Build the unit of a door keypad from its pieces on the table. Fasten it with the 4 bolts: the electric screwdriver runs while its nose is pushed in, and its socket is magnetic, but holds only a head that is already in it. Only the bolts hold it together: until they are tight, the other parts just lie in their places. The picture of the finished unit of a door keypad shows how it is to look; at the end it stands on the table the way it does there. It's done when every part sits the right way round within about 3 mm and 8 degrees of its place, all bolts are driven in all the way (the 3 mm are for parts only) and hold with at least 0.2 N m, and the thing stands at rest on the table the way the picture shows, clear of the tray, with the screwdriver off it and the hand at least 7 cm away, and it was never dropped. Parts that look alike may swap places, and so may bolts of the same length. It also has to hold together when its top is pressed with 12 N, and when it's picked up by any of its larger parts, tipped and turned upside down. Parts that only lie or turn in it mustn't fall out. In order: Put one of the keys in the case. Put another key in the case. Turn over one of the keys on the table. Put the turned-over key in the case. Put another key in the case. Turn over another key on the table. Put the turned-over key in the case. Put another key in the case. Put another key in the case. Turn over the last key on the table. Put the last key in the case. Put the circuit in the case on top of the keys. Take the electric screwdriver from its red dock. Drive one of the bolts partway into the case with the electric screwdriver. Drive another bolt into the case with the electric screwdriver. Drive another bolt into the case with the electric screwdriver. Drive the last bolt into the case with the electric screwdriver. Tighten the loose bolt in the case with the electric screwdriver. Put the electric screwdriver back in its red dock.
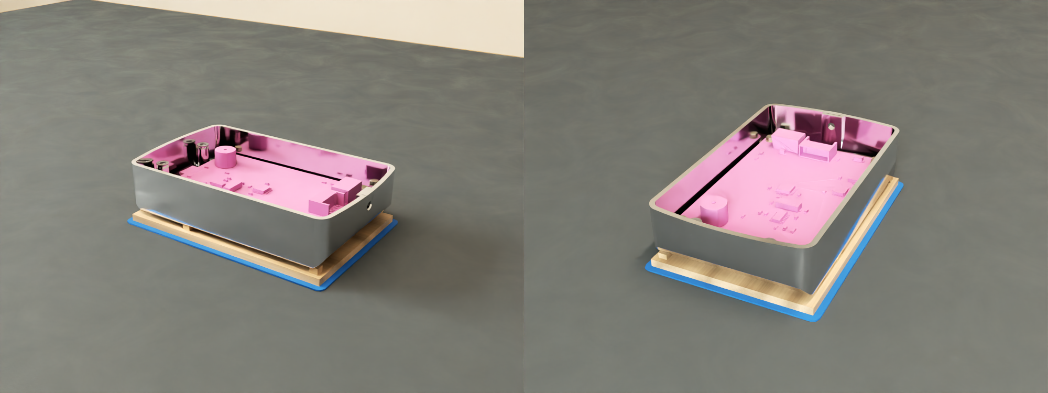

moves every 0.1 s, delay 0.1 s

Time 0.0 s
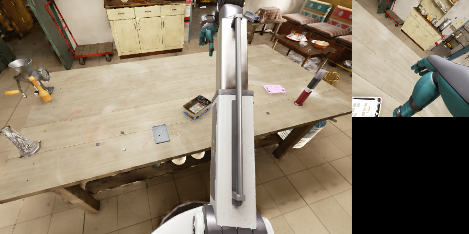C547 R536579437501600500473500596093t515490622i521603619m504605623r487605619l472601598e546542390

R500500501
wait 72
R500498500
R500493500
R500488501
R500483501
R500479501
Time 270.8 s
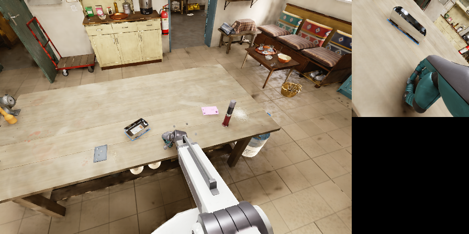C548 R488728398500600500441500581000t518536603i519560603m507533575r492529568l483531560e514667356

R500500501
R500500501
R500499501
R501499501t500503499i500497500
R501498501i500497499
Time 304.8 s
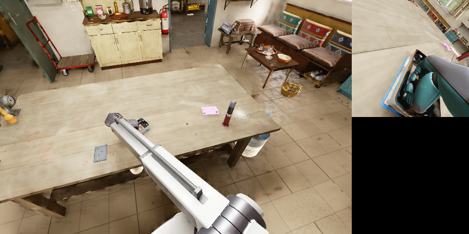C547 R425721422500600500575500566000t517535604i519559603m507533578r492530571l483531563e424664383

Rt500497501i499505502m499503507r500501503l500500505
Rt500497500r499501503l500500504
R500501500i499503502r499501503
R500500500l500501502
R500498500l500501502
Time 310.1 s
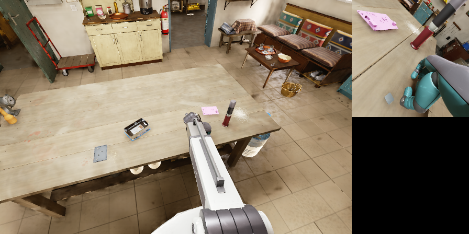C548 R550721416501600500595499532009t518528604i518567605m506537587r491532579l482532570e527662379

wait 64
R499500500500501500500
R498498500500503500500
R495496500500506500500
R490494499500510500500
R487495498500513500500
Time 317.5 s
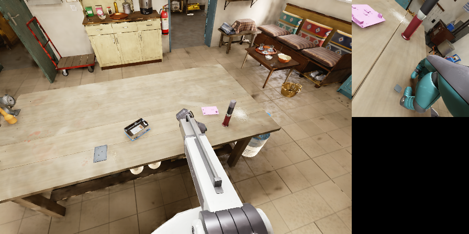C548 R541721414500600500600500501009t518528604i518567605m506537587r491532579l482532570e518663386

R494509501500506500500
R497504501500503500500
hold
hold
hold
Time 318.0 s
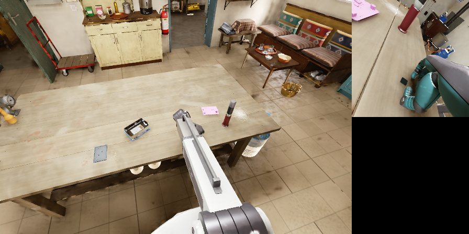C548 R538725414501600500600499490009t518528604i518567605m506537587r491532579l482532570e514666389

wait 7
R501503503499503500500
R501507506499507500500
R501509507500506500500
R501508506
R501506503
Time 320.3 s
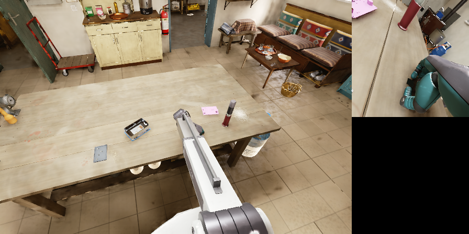C548 R538728417501600500599499483009t518528604i518567604m506537587r491532579l482532570e515670394

Rt500504500i500497501
Rt500505500
Ri501496500
R499503501500500501500t500503500i501496500
Ri501496500
Rt500502500i500496500
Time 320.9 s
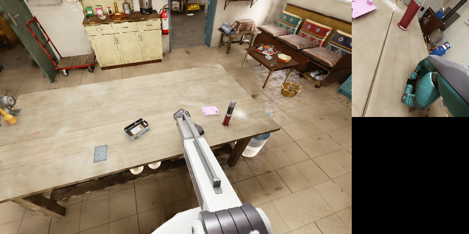C548 R539728417501600500599499483002t518533604i519563604m506537587r491532579l482532570e515670394

Rt500502500i500496500
Rt500503500i499501501
R500503501t500500499i500499500m500499499r500499499
Rt500501498i500498499m501498496r500499496l501499497
hold
Rt501502500i501497500m500498496r500499496l502499496
Ri500497500m500498496r500499496l502499496
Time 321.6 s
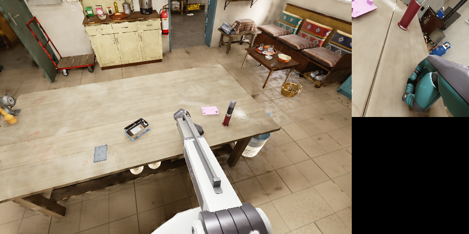C548 R539729417501600500599500483000t517535603i519560603m507535583r491531576l482531567e515670394

R500503501m500498496r500499496
Rt500502499m500499496r500499496l501500497
Rm500499496r500499496
Rm500500497r500499496l500500498
Rm500500497r500500496
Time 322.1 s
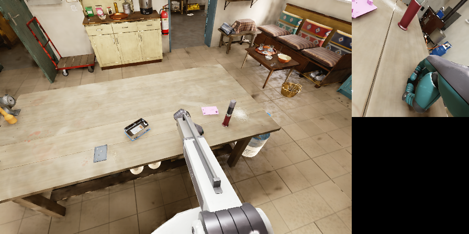C548 R539729417501600500599499483000t518536603i519560603m507533576r492529570l483531561e515670394

hold
Rr500500497
hold
Rr500500498
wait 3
R499503500
R499502500
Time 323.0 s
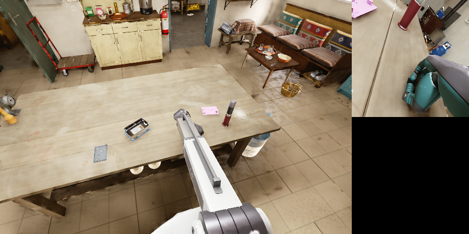C548 R539729417500600500599500483000t518536603i519560603m507533575r492529568l483530560e515670394

R500501501
R500501501
R500500501
hold
R500500501
R500499500
R500498500t500501500i501496498
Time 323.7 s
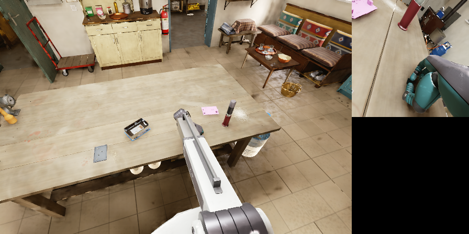C548 R538728417500600500599500483000t518536603i519560604m507533575r492529568l483530560e515669394

R497495501t500502500
R492489501499498500500
R483485502499495500500t500503499
R471484503499492500500
R460486505499490500500i500497499
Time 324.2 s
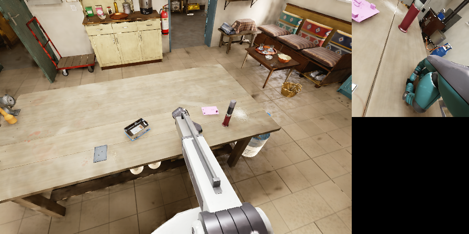C548 R533723417500600499599500488000t518536604i519558603m507533575r492529568l483530560e509664393

R451488507499488500500
R447489507499487500500
R447490507499486501500
R447491507499486501500
R447491507499487501500
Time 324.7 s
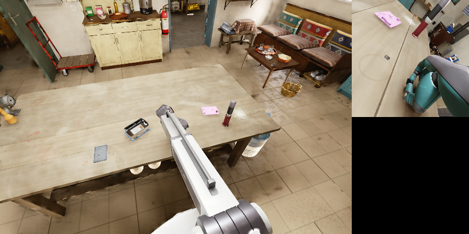C548 R510717420501600498600499508000t518536604i519558604m507533575r492529568l483530560e491660392

R446492507499487500500
R447494506499486500500
R447496506499486500500
R446496507499486501500
R445497507499487501500
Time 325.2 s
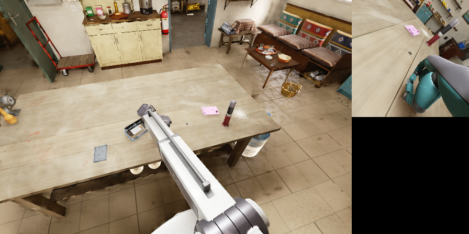C547 R479709418503600496595499533000t518536604i519558604m507533575r492529568l483530560e465653386

R445499506499486500500
R447501506499486500500
R446501506499486500500
R449504506499487501500
R454510505500489501500
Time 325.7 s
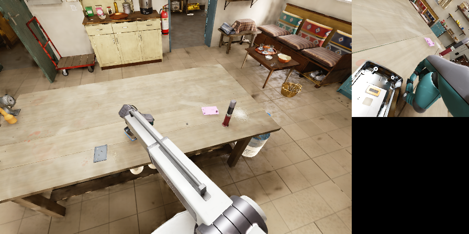C547 R450708421505600495584499555000t518536604i519558604m507533575r492529568l483530560e442653386

R466516504500491500500
R480521503500494500500
R491520502
R498514501
R500507501
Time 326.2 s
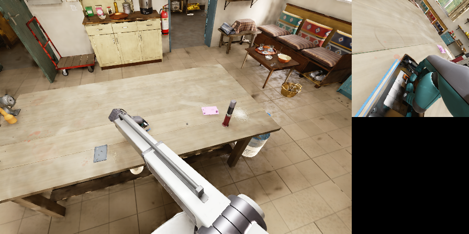C547 R434716423506600495575499566000t518536604i519558604m507533575r492529568l483530560e429660386

hold
hold
R501500500
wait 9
R502502500
R503504500
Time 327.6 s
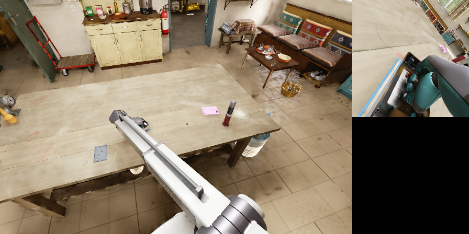C547 R434718423506600495575499566000t518536604i519558604m507533575r492529568l483530560e429662386

R503504500
R502504501
R501503501
hold
hold
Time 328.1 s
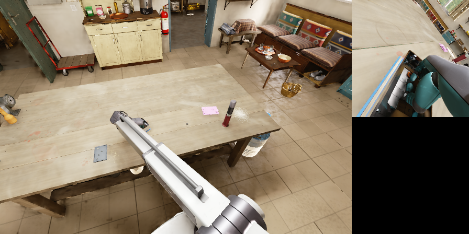C547 R434720423506600495575499566000t518536604i519558603m507533575r492529568l483530560e430663386

hold
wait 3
Rm500500501r500500499l501500502
Rt500499500i500501500m500500505r500500503
Rt500497500i500504501m500502507r500501507l500501508
Rt500496500i499505501
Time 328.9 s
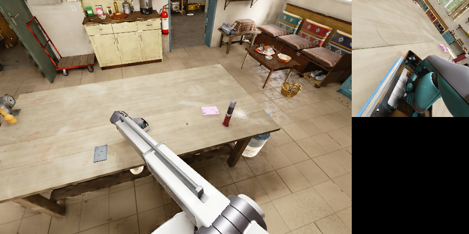C547 R434720423506600495575499566000t518536604i519558603m507533576r492529569l483530561e430663386

Ri499505502m500501503r499502505
Ri499505502m500501503r499501503l500502504
Ri499505502m500501503l500501502
Ri499505503m500501503r500500501l500501502
R501499501i499506503m499501503
R502497501
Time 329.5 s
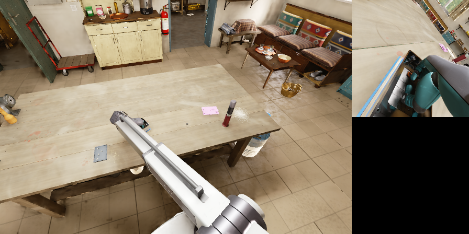C547 R434720423506600495575499566001t518532604i519561603m507535585r491531578l482532570e430663386

R503492501t499499500i498507503
R504484501t500499500m500501501
R509476500t500497500i499502500
R517472499t500497500i500499499
R521475499t500497500i500500499
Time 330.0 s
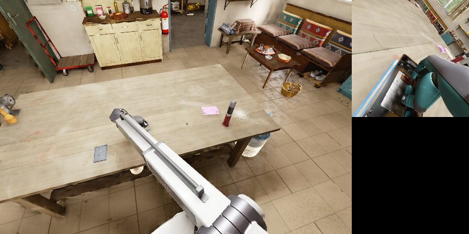C547 R436714423506600495575499566006t518531604i517568607m506536587r491531578l482532570e432658386

R518482500t500498500i500500499
R512491500
R506496500
R502499501
hold
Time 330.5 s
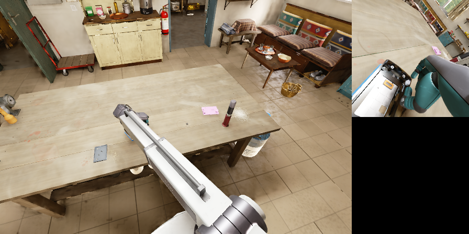C547 R444706422505600495575499566009t518528604i517568605m506537587r491531578l482532570e438650385

hold
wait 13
B503501500
B513503500
B526505500
B534507500
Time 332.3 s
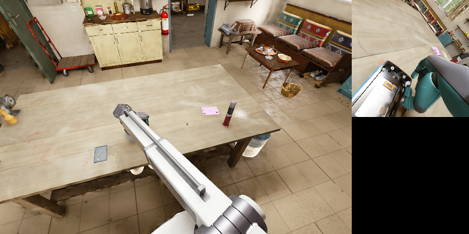C547 R442705425505600495575499566009t518528604i517568605m506537587r491531578l482532570e436651389

B532507500
B521505500
hold
hold
hold
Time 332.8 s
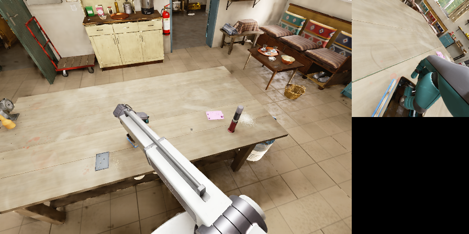C547 R445708429506600495575499566009t518528604i517568605m506537587r491531578l482532570e441652391

hold
hold
hold
hold
hold
hold
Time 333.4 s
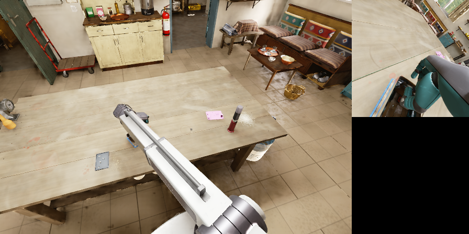C548 R443712423506600495575499566009t518528604i517568605m506537587r491531578l482532570e438657385

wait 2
R502500500
R509499500500501500500
R518498500500502500500
R531497500500503501500
R542498500501504501500
R551499500501505501500
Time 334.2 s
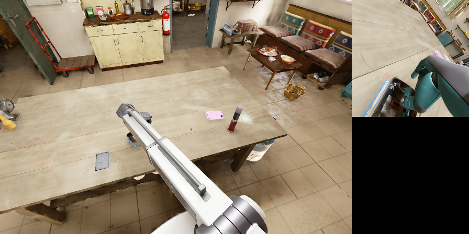C548 R450712422505600495577499564009t518528604i517568605m506537587r491531578l482532570e444656384

R555500499501505500500
R555500499501505500500
R555501499501506500500
R555502499501506500500
R555504500501506500500
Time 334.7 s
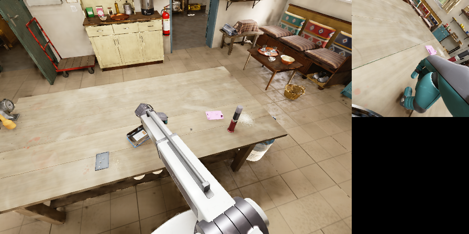C548 R478712422503600497582499557009t518528604i517568605m506537587r491531578l482532570e468656383

R555506500501506501500
R554508499501505501500
R554509499501505500500
R554510499501506500500
R554511499501506500500
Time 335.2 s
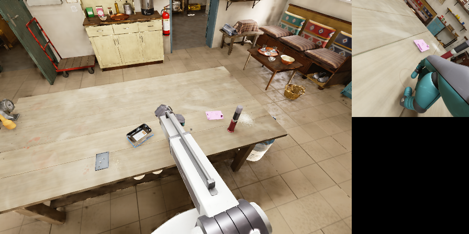C548 R509716421501600498588500548009t518528604i517568605m506537587r491531578l482532570e497659383

R553512499501505500500
R550512499501505499500
R546512499501505499500
R534510500501504500500
R522507500
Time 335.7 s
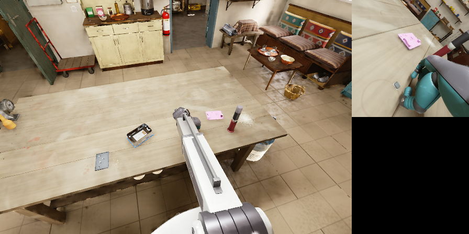C548 R535722421501600500592500539009t518528604i517568605m506537587r491531578l482532570e516664383

R511503500
R504501500
hold
hold
hold
hold
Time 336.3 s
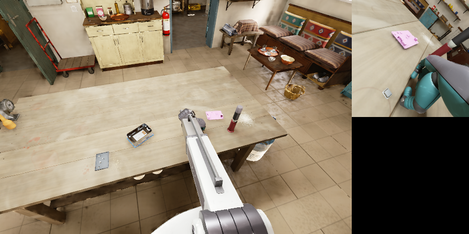C548 R539723421501600500592499538009t518528604i517568605m506537587r491531578l482532570e518665383

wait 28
Rt500501500i500499500
R499499501501502500500
R498497501502504501500
R495494501505506503500t500501499i500498499
R492493501507509505500t500505498i501495498m500499497r500499497l501500499
R490495500509511505500t501508497i502491496m500498496r500499496l501499496
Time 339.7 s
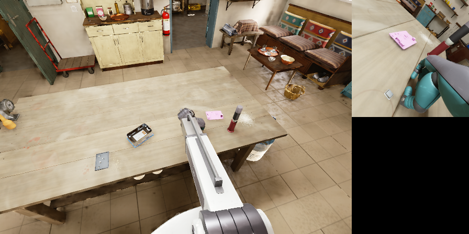C548 R537721421497600507595501530006t518530603i518565604m506536586r491531578l482532570e517663382

R488498501511513505500t500499501i500501501m500499500r500500499l501500500
R488502501511513505500t500497502m500501502r500501502l500501502
R488506501511513504500r500501502
R489510501511513504500l500500502
R489512501511512504500
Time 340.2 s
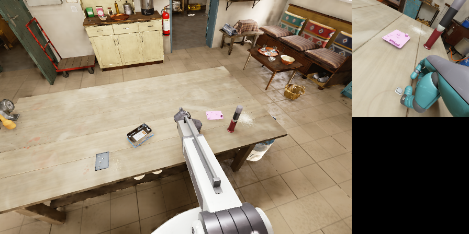C548 R531722422493596526599504510006t518530604i518566605m506536586r491532578l482533570e513664379

R492512501508509503500l500500501
R494510501505506501500
R497505501503504500500
R499502501
hold
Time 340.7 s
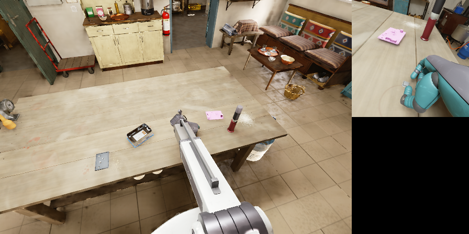C548 R528726423495592538600507497006t518530604i518566605m506536586r491532578l482532570e508670378

hold
hold
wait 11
R501502503500496501500
R501506506500490501500
R501508507500490500500
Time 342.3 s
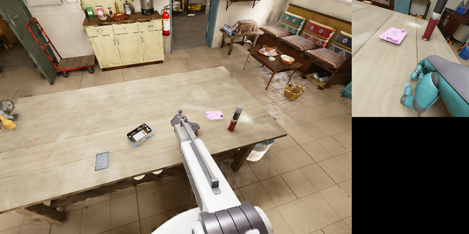C548 R528727424491592537600508504006t518530604i518566605m506536586r491532578l482532570e510671378

R501508506
R501506504
R501504502
R500503500
hold
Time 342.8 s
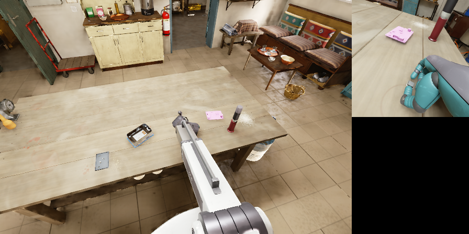C548 R528730425490592537599507508006t518530604i518565604m506536586r491532578l482532570e511673378

Ri499501501
R500503501
hold
hold
Ri499502502
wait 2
Rt500501500
Rt499504500i500497501
Rt499505500
Rt500504500i501496500
Rt500503500i500496500
Ri500496500
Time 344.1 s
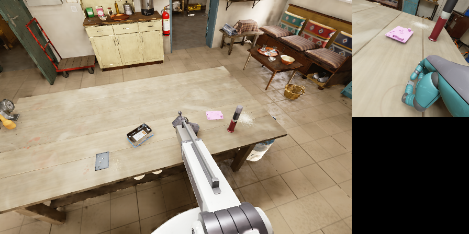C548 R528730425490592537599507508000t517534604i519562604m506536586r491532578l482532570e511673378

Rt500502500i500496500
Rt500499499i500500501
Rt500501498i500498499m500499498r500499498l501500499
Rt501503497i501497498m500498496r500499496l501499496
R500503501t501503498m500498496l502499496
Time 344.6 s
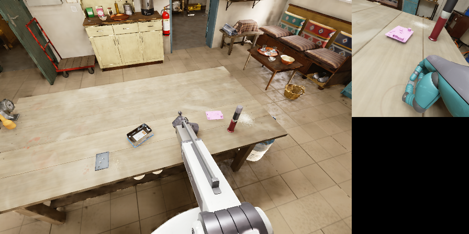C548 R528730425490592537599507508000t517535604i519559603m506536586r491531578l482532570e511673378

Rt500504498i501496498m500498496r500499496l502499496
R500502501m500498496r500499496l501499496
Ri500496499m500499496r500499496l501499496
R500503501m500499496r500499496l501500497
Rm501499496r500499496l501500497
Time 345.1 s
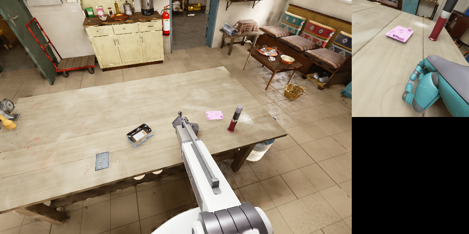C548 R528730425490592537599507508000t518536604i519559603m506533579r492530572l483530563e511673378

Rm501499496r500499496
Rm500499496r500499496l500500498
Rm500500497r500500496l500501499
R500502501
Rm500501499r500500497
Rr500500497
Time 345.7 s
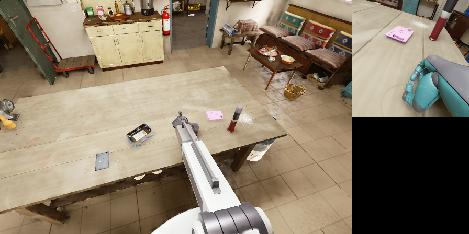C548 R528730426490592537599507508000t518536604i519559603m507533572r492529566l483531558e511673378

Rm500500499
Rr500501498
hold
Rt499503498
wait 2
Ri501495498
hold
R500501500
hold
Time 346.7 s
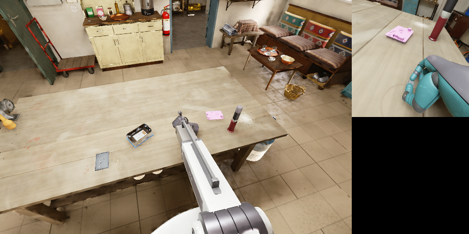C548 R528730425490592537599507508000t518536604i519559603m507533572r492529565l483531558e511673378

R500500501
R500499501499499500500
R500499501498498500500
R501498501496496499500
R501498501493494499500
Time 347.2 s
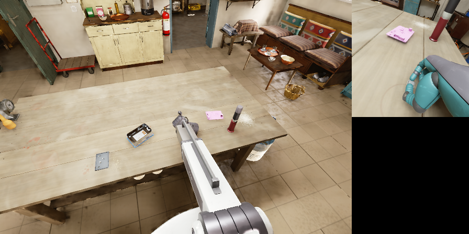C548 R528730425490593535599507510000t517536604i519559604m507533572r492529565l483531558e511673378

R501499501491492499500
R501499502491492499500
R501499502491492499500
R501499501491492498500
R501498501492491498500
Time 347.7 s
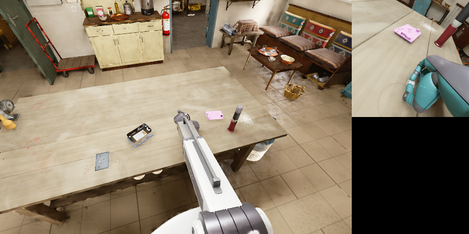C548 R528729425488598518597508523000t517536604i519559604m507533572r492529565l483531558e513670382

R500498501492492498500
R500499501491492497500
R500499501491492496500
R501499501492492497500
R501499501492492497500
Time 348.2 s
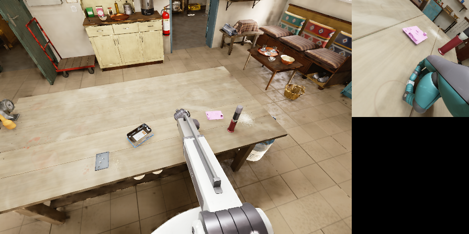C548 R528728425492600502593507536000t517536604i519559604m507533572r492529565l483531558e513668386

R500499501492492497500
R500499501492491497500
R500499501492491496500
R500499501492492495500
R500499501492492495500
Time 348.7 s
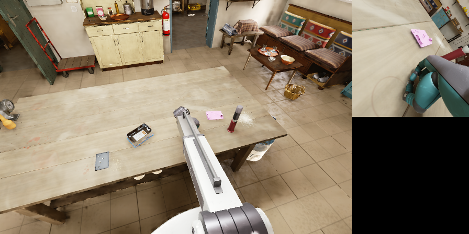C548 R529728424499599486587507549000t517536604i519559604m507533572r492529565l483531558e512667390

R500500501493492495500
R500500501493492495500
R500500500493492494500
R501499501493492494500
R501500501493492495500
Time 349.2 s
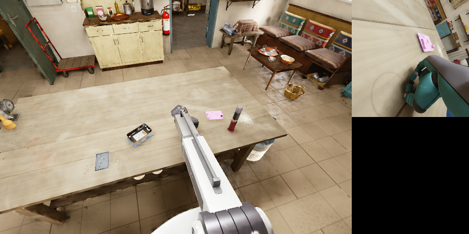C548 R529727424513595473579506561000t517536604i519559604m507533572r492529565l483531558e508668394

R501500501493492495500
R500499501493492494500
R500499501493492494500
R500500501494492494500
R500500500494492494500
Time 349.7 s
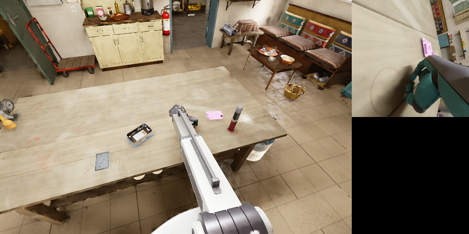C548 R530727424526590465571507570000t517536604i519559604m507533572r492529565l483531558e506669396

R500500500494491493500
R500500500495491493500
R500500500495492493500
R500500500495492493500
R500501501495492492500
